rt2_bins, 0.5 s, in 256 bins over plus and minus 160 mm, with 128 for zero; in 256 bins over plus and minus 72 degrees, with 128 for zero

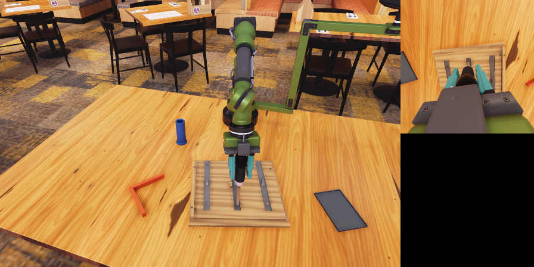R 518 95 167, 25 10 -96, 35 -94 0, 39. Camera 1059 164 720, -75 -26 -60, -31 95 -2

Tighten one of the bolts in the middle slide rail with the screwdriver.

0 128 128 128 128 128 128 176
